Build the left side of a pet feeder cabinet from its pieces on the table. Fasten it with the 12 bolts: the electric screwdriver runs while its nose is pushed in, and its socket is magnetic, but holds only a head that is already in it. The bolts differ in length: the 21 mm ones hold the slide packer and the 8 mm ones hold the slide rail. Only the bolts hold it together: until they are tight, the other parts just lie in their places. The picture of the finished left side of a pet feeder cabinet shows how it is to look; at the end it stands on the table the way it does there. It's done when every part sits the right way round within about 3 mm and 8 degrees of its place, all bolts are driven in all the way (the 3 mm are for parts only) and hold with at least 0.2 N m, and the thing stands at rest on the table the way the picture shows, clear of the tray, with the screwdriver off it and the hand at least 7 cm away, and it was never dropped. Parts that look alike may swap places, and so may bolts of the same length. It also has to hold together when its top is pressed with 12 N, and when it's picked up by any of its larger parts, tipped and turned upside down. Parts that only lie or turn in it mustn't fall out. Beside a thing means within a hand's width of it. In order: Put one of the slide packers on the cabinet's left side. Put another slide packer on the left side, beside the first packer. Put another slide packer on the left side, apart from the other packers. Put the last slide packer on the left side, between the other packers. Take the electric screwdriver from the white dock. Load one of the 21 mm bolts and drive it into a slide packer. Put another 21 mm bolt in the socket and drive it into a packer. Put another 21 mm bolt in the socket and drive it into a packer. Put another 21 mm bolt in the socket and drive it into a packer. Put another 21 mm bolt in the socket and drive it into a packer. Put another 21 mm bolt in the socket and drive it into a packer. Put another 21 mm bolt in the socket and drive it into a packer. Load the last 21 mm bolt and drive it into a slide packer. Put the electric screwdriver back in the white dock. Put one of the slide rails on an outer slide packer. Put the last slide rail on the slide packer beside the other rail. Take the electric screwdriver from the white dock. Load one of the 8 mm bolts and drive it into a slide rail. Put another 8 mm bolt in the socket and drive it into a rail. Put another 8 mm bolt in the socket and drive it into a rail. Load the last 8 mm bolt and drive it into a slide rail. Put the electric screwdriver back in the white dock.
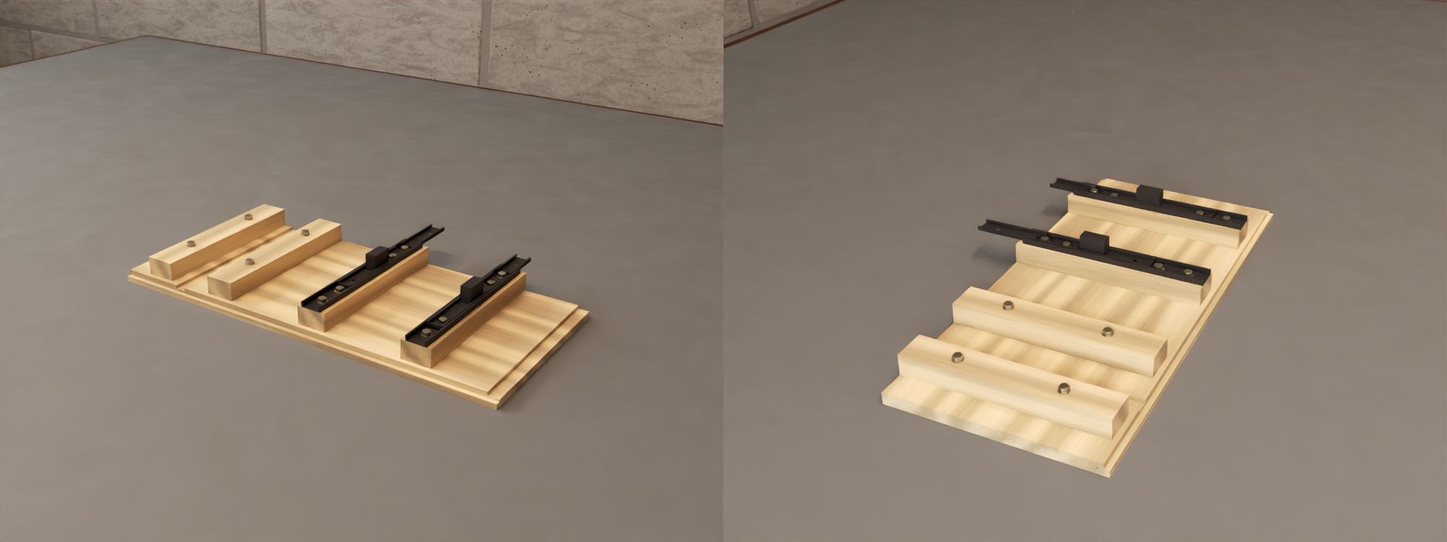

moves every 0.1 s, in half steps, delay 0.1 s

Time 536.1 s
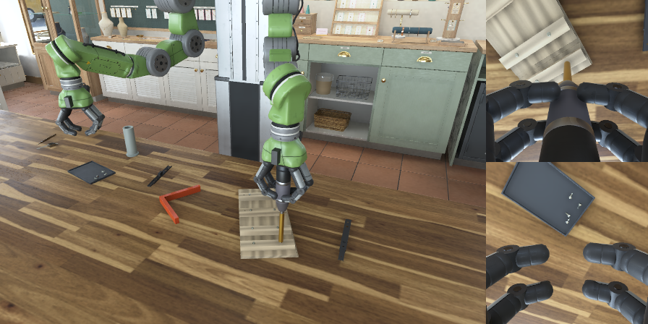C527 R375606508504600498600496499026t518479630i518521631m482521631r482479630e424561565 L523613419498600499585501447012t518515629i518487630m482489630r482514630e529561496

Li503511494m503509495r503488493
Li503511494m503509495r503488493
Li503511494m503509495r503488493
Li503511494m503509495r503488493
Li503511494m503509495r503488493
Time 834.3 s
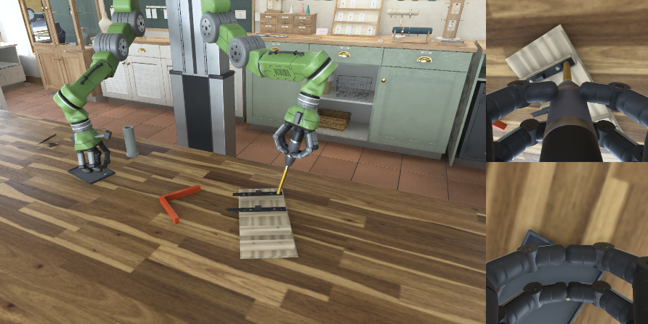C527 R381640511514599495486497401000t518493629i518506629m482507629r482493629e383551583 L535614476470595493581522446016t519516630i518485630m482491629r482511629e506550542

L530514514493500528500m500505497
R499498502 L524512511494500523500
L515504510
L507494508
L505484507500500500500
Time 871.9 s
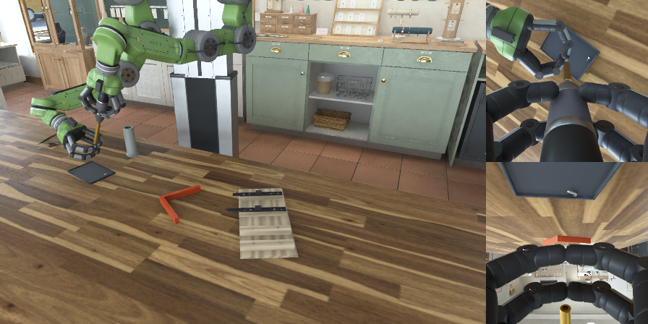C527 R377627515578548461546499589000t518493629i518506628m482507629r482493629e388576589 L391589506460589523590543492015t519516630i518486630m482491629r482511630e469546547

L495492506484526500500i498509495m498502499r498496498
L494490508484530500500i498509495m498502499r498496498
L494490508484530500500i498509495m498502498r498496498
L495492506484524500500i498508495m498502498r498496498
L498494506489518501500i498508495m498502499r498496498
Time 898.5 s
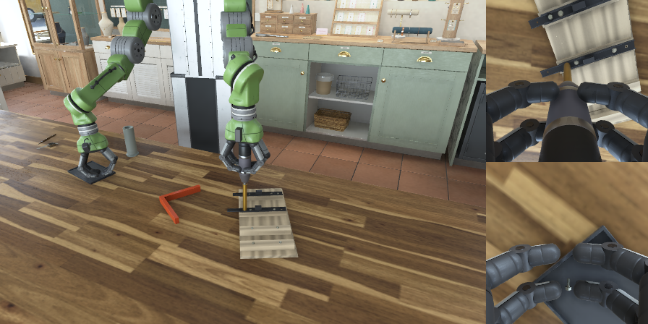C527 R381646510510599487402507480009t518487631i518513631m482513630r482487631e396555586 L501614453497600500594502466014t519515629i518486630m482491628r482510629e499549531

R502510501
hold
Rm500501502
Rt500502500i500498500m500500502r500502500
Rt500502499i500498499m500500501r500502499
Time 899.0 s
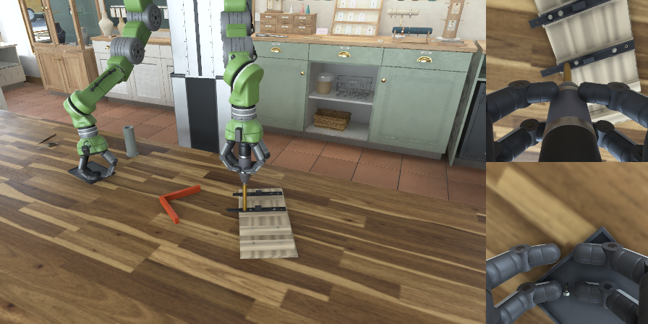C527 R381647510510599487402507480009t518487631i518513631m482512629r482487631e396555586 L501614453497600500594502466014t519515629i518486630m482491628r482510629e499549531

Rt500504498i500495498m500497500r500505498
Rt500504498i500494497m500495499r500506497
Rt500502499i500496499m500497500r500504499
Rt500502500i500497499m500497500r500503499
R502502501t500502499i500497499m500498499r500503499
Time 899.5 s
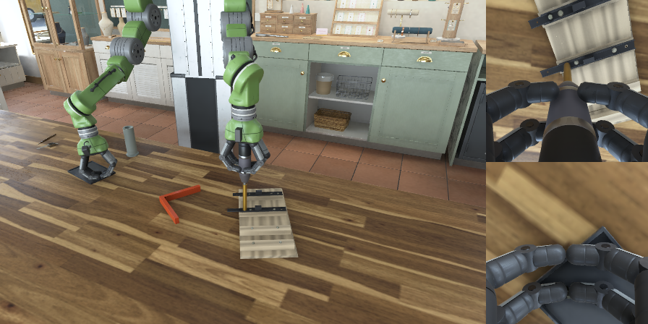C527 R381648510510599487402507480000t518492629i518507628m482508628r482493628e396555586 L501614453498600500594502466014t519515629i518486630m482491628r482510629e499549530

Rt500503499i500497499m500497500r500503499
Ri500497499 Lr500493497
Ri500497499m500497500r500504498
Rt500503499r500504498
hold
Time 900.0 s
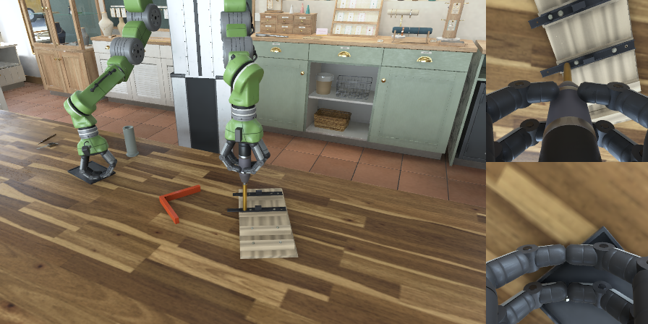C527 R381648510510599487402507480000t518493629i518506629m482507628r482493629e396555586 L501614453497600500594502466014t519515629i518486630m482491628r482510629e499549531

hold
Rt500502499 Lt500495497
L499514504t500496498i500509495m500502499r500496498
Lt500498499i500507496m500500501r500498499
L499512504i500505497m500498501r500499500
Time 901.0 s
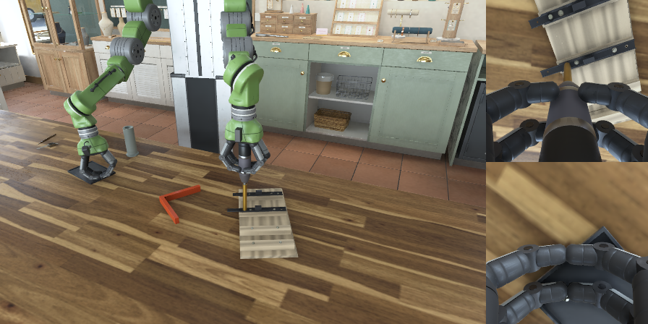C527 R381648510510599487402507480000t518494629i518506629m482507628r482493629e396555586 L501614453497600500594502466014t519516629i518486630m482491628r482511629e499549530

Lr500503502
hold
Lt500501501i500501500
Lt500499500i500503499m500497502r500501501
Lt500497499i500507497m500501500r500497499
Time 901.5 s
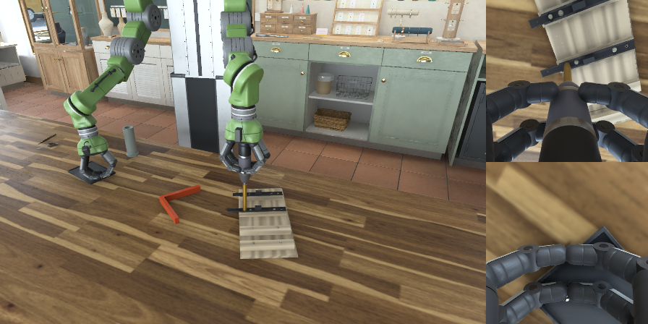C527 R381648510510599487402507480000t518494629i518506629m482507628r482493629e396555586 L501614453497600500594502466014t519516629i518486630m482491628r482511629e499549530

L501514506t500494498i500511495m500504498r500493497
Li500511494m500505498
hold
hold
Lt499495497
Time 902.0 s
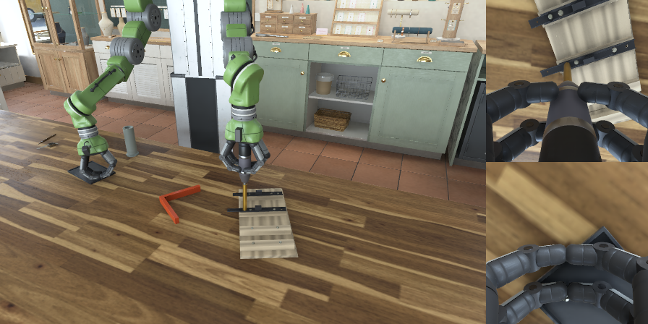C527 R381648510510599487402507480000t518494629i518506629m482507628r482493629e396555586 L501614453497600500594502466014t519515629i518486630m482491628r482511629e499549531

hold
hold
Lt500494497e502488501
Re500504503 L500514503
hold
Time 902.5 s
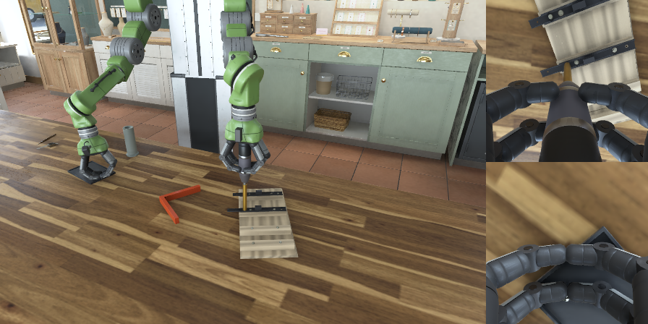C527 R382648510510599488402507480000t518494629i518506629m482507628r482493629e396555585 L501614453497600500594503466014t519516629i518486630m482491628r482511629e499548530

Rt500503499i500496499m500497500r500505498 Lt500495498i500511495m500505497r500492496
hold
Ri500496498m500497500
Ri500495497r500504498
Rt500503498
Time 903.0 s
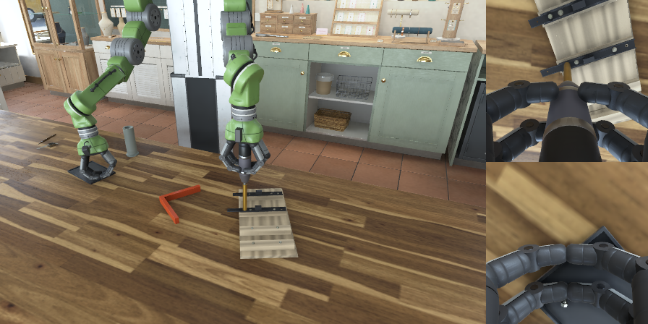C527 R381648510510599487402507479000t518494630i518506629m482506628r482494629e396556586 L501614453497600500594503466014t519516629i518486630m482491628r482511629e499548530

Ri500495498 L499512504
R502498501 L499508504
R502494501 L503502505500500503500
R502488501r500505498 L512500504500500510500
R500482500m500496499 L522500505499500520500
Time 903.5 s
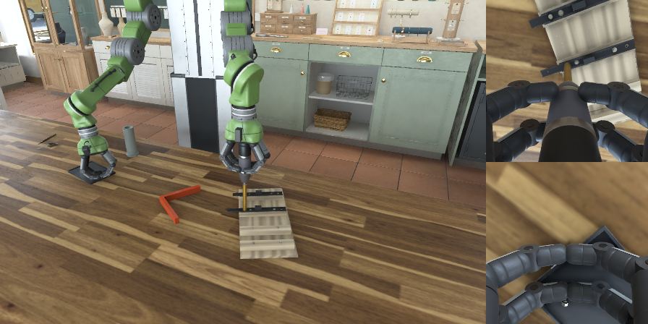C527 R382647511510599488402507480000t518494630i518506630m482506629r482494629e396556587 L502614453496600500594504466014t519516629i518486630m482491628r482511629e500548531

R502476501 L532502505499500527500
R502472501 L536504506499500530500
R500470500t500504498m500496498 L539508505499500530500m500505497
R499474502 L538512504499500530500
R499482502 L536514503501500531500
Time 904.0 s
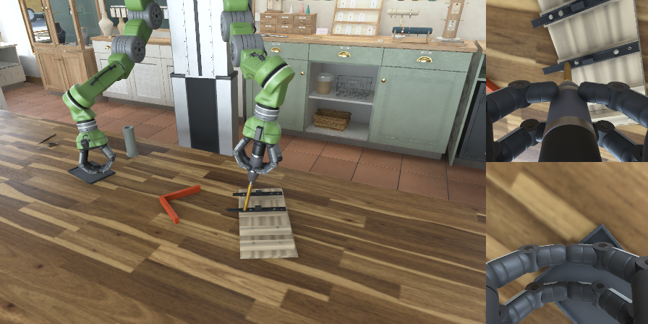C527 R382641510510599487402507480000t518494630i518506630m482506629r482494630e397553588 L509613453473596499591525466014t519515629i518486630m482491628r482511629e509547529

L536514503499500530500i500511494
L533514503499500527500
R500500500 L526510505500500523500
L515502504500500513500
L508494503499500504500t499495497
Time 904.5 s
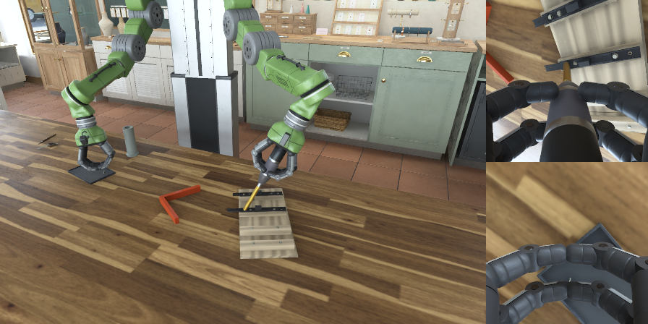C527 R382639510510599487402507480000t518494630i518506630m482506629r482494630e397553588 L516616453451587499582546466014t519515629i518486630m482491628r482511629e518544525

L506482502
L508472503
L505468504
L502472504r500493496
L499482502
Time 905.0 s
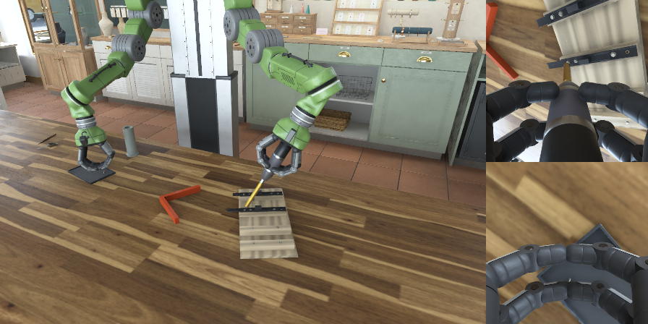C527 R382639510510599487402507480000t518494630i518506630m482506629r482494630e397553589 L517612454450587499582546465014t519516630i518486630m482491628r482510629e519543525

hold
hold
Lt500494496
hold
hold
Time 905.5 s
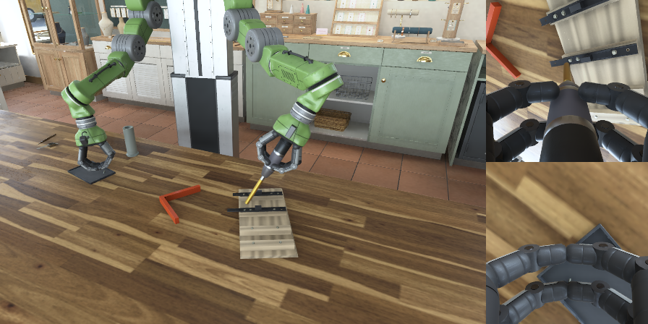C527 R382639510510599488402507480000t518494630i518506630m482506629r482494630e397553588 L517610453450587499582546465014t519516630i518486630m482491628r482511629e519542525

hold
hold
L500496503
hold
hold
hold
hold
hold
hold
hold
hold
hold
hold
hold
hold
hold
Lm500504498
Li500511493
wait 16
R499500502500504503500t500501499i500497498m500498499r500503498 Lt500494496
R498504503503510505500t500497500i500502500m500503501r500497500
R496506502507516511500t500494501i500506501m500506502r500494501
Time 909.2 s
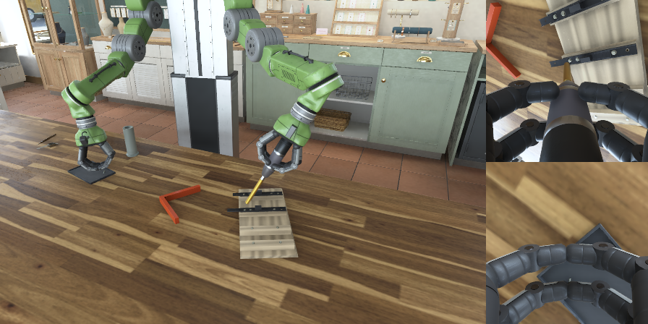C527 R382640510508599488402506481000t518494630i518506630m482506629r482494630e397553588 L518610453450587499582546465014t519516630i518486630m482491628r482511629e519542525

R495508503507520513500t500494501i500507501m500506502r500494501
R496508502507518513500m500504501
R498508503505514509500t500498500m500502500
R499502502503508505500 Lr500493497
R498500503
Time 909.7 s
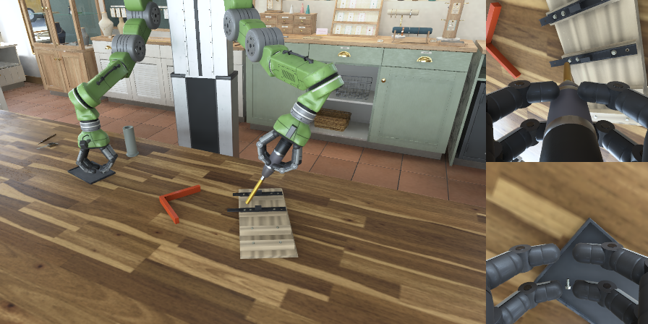C527 R381642510498600493400498495009t518487631i518513631m482512631r482488631e397553587 L518610453450587499582546465014t519515629i518486630m482491628r482511629e519542525

hold
Li500512493
Lt499494496
hold
hold
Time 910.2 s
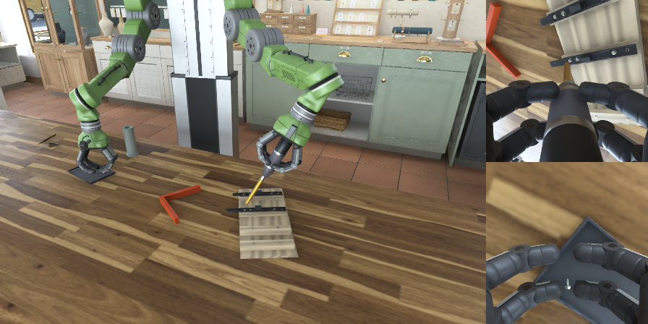C527 R381642510497600494400497496010t518487631i518513631m482513631r482487631e397553587 L518610453450587499582546465014t519516630i518486630m482491628r482511629e519542525

hold
hold
hold
hold
Lm500504498
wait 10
Li500512492
hold
hold
hold
Lt500493495
hold
hold
hold
hold
hold
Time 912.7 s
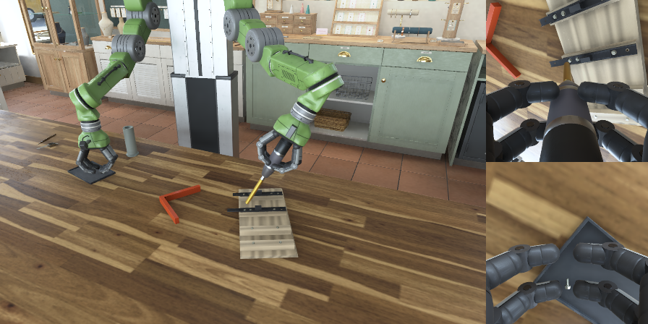C527 R381642510497600494400497496010t518487631i518513631m482513631r482487631e397553587 L518610453450587499582546465014t519515630i518486630m482491629r482511629e519542525

hold
Lm500503499
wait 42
R498500499 L497496500 B499500500
R496500492 L495496493 B496500500
R496498486 L496496486 B492500500
R494498482 L495494483i500512491 B489500500
R494496482 L494492482 B487500500
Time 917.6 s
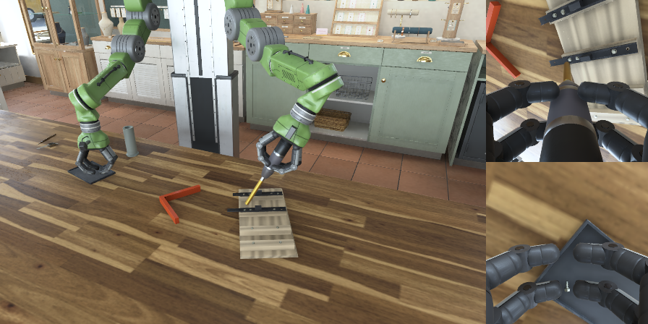C527 R380642510497600494400497496010t518487631i518513631m482513631r482487631e397553586 L517610453450587500581547466014t519515630i518486630m482491629r482511629e520541525

R493498479 L493494479 B486500500
R493500479 L493496479 B487500500
R492498481 L494496482 B489500500
R494500488 L494496488 B493500500
L495498493
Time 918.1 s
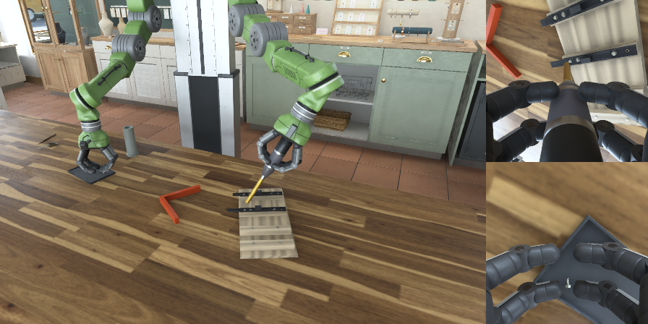C527 R381642511497600494400497496010t518487631i518513631m482513631r482487631e397553587 L518610454450587499581547465014t519515629i518486630m482491629r482511629e522538526

R498500499
hold
hold
hold
hold
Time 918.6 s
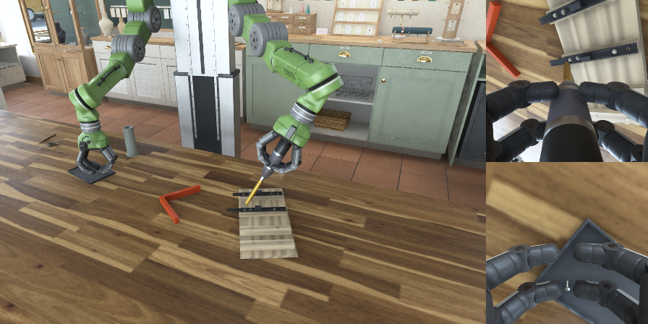C527 R380642510497600494400497496010t518487631i518513631m482513631r482487631e397553586 L517610453450587499582547466014t519515629i518486630m482491629r482511629e522538525

hold
hold
hold
hold
hold
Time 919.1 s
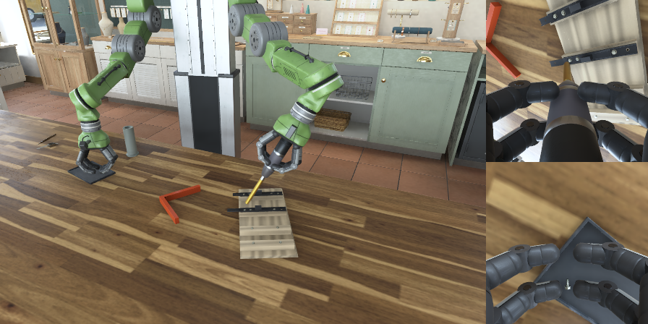C527 R380642510497600494400497496010t518487631i518513631m482513631r482487631e397553586 L517610453450587499582547466014t519515629i518486630m482491629r482511629e522538526

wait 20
Lm501503499
Lm501503499
Lm501503499
Lm501503499
Lm501503499
Lm501503499
Li501513491m501503499
Li501513491m501503499
R499498507500496500500 Li501513491m501503499
R500498513500492500500 Li501513491m501503499
R502498517500488500500 Li501513491m501503499
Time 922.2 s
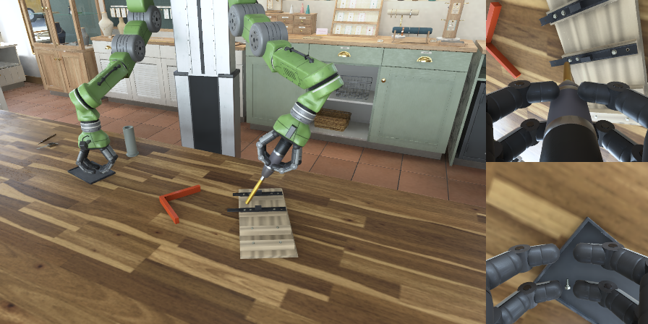C527 R381642511497600494400497495010t518487631i518513631m482513631r482487631e397553587 L517610453450587499582547466014t519515630i518486630m482491629r482511629e522538526

R502498517500488500500 Li501513491m501503499
R500498513500492500500 Li501513491m501503499
Li501513491m501503499
Li501513491m501503499
Li501513491m501503499
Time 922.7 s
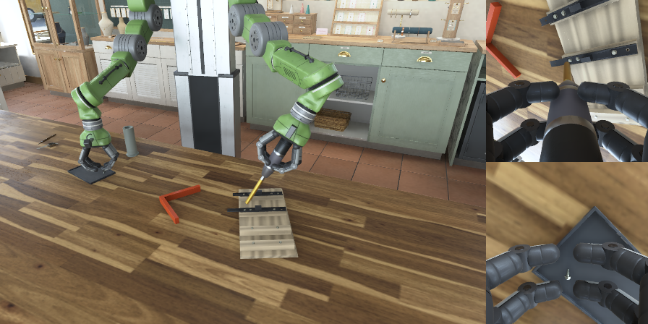C527 R381642513497600494401497488010t518487631i518513631m482513631r482487631e398553589 L517610453450587499582547466014t519515630i518486630m482491629r482511629e522538526

Li501513491m501503499
Li501513491m501503499
Li501513491m501503499
Li501513491m501503499
Li501513491m501503499
Li501513491m501503499
Li501513491m501503499
Li501513491m501503499
Li501513491m501503499
Li501513491m501503499
Li501513491m501503499
Li501513491m501503499
Li501513491m501503499
Li501513491m501503499
Li501513491m501503499
Li501513491m501503499r501493496
Li501513491m501503499r501493496
Li501513491m501503499r501493496
R499500502498500499500 Li501513491m501503499r501493496
R499508502494504498500 Li501513491m501503500r501493497
R498514503490510500500 Li501513491m501503500r501493497
R498520503487512500500 Li501513491m501502499r501493496
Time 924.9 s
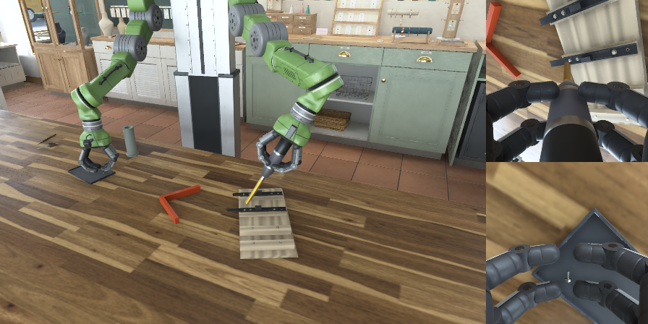C527 R381643513498600491401497490010t518487631i518513631m482513631r482487631e398553590 L517610453450587499582547466014t519515630i518486630m482491629r482511630e522538526

R498522503488512499500 Li501513491m501502499r501493496
R498520503 Li501513491m501502499r501493496
R498516503497502500500 Li501513491m501503499r501493496
R499510502 Li501513491m501503499r501493496
R499506502 Li501513491m501503499r501493496
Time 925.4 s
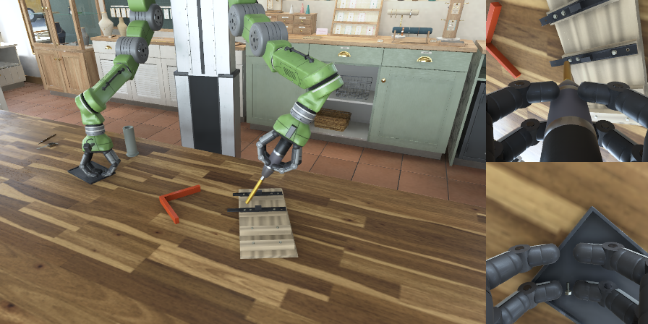C527 R381648513497599486400497496010t518487631i518513631m482512630r482488630e398556593 L517610453450587499582547466014t519515629i518486630m482491629r482511630e522538526

R500506503 Li501513491m501503499r501493496
Rm500501501r500498501 Li501513491m501503499r501493496
Li501513491m501503499r501493496
Rt500503500i500497500m500499501r500501501 Li501513491m501503499r501493496
Rt500503499i500497499m500498500r500502500 Li501513491m501503499r501493496
Rt500504498i500494497m500495498r500505498 Li501513491m501503499r501493496
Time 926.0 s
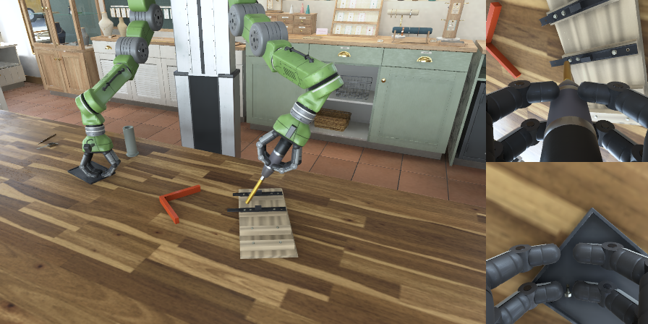C527 R381648513497599486400497496006t518489631i518511631m482511630r482489629e398556592 L517610453450587499582547466014t519515629i518486630m482491629r482511630e522538526

Rt500504498i500494497m500495498r500506498 Li501513491m501503499r501493496
Rt500502499i500497498m500497499r500503499 Li501513491m501503499r501493496
Rt500502499i500497499m500497499r500503499 Li501513491m501503499r501493496
Lt499494496i501513491m501503499r501493496
Rt500502499m500497499r500503499 Li501513491m501503499r501493496
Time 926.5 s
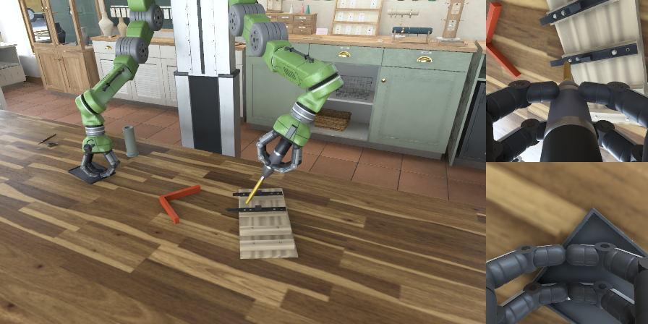C527 R381648513497599485400497496000t518492629i518506628m482508628r482493628e398556592 L517610453450587499582547466014t519515629i518486630m482491629r482511630e522538526

Rt500502500i500498500 Li501512491m501503499r501493496
Ri500498499 Li501512491m501503498r501493496
Rm500496499r500504499 Li501512491m501503498r501493496
Rt500502499 Li501512491m501503498r501493496
Li501512491m501503499r501494496
Li501512491m501503499r501494496
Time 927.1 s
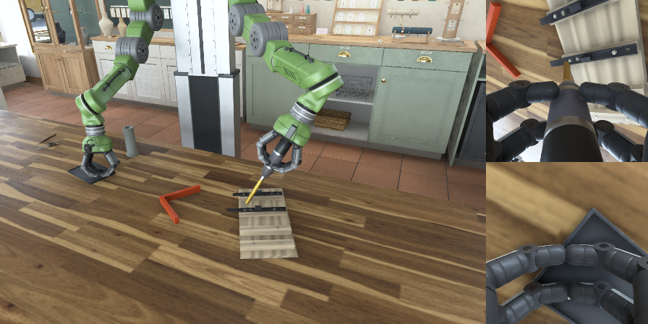C527 R381648513497599485400497496000t518493629i518506628m482507629r482493628e398556592 L517610453450587499582547466014t519516630i518486630m482491629r482510629e522538526

Li501512491m501503499r501494496
Li501512492m501503499r501494497
R498502503 Li501512492m501503499r501494497
R499498504 Li501512491m501503499r501494496
R499494504 Li501512491m501503499r501494496
R499490502 Li501512491m501503499r501494496
R499484502 Li501512492m501503499
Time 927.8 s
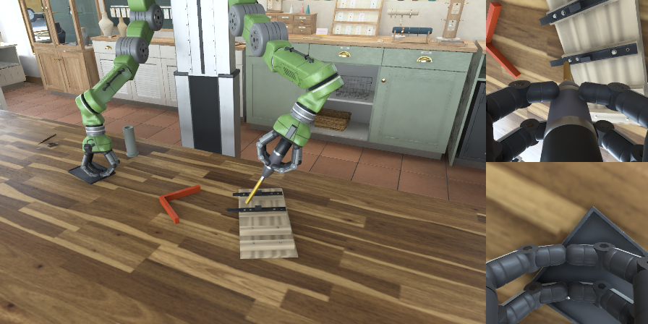C527 R381647513497599486400497496000t518493629i518506628m482507629r482493629e399556593 L517610453450587499582547466014t519516630i518486630m482491629r482510629e522538526

R499480502 Li501512492m501503499
R499478504 Li501512492m501503499
R500474503 Li501512491m501503499r501494496
R499474502 Li501512491m501503499r501494496
R499478502 Li501512492m501503499
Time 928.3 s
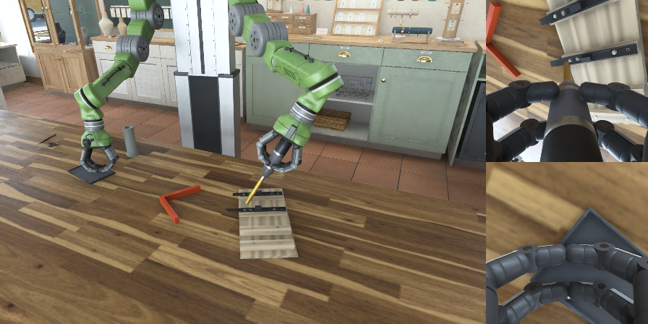C527 R381643513497599485400497496000t518493629i518506628m482507629r482493629e399554594 L517610453450587499582547466014t519516630i518486630m482491629r482510629e522538526

R499486502 Li501512492m501503499
Li501512491m501503499r501494496
Li501512491m501503499r501494496
Li501512491m501503499r501494496
Li501512492m501503499
Li501512492m501503499
Li501512491m501503499r501494496
Li501512491m501503499r501494496
Li501512492m501503499
Li501512492m501503499
Li501512492m501503499
Li501512492m501503499
Li501512492m501503499
Li501512492m501503499
Li501512492m501503499
Li501512492m501503499
Li501512492m501503499
Li501512492m501503499
Li501512492m501503499
Li501512492m501503499
Li501512492m501503499
Li501512492m501503499
Li501512492m501503499
Li501512492m501503499
Li501512492m501503499
Li501512492m501503499
Li501512492m501503499
Li501512492m501503499
Li501512492m501503499
Lm501503499
Lm501503499
Lm501503499
Lm501503499
Lm501503499
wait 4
R502498501498496499500 L492494504
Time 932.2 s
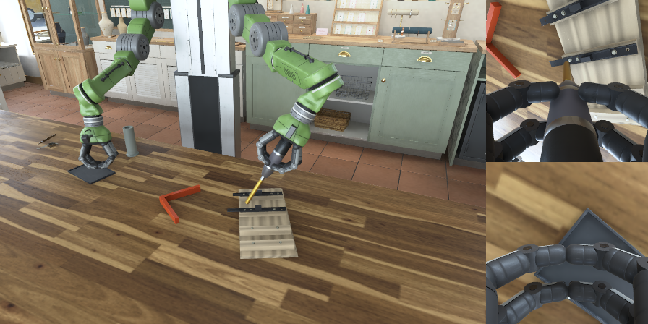C527 R381640513497599485400497496000t518493629i518506628m482507629r482493629e399553595 L517610453450587499582547466014t519516630i518486630m482491629r482510629e522538526

R507496498497488500500 L483490505503500500500
R517494495496476499500 L471486508505498497500
R525492491493466499500 L457480509508496496500
R534490489490454500500 L439476513511496496500
R543488488489442501500 L425470515514496496500
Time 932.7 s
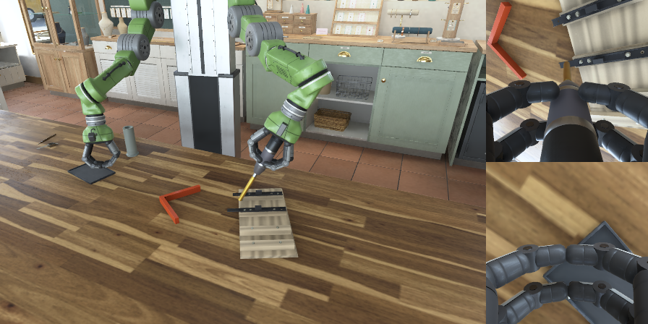C527 R386638511501598481404496473000t518493629i518506628m482507629r482493629e400554596 L509607455452588503583546470014t519516630i518486630m482491629r482510629e517538527

R551484484485430503500 L414468516518496494500
R554482484480424502500 L405464517521494493500t500493495
R555482485476420504500 L400462517521494493500
R555484485475420506500 L397464521521494493500
R554484484473420509500 L395464519520494491500e450484489
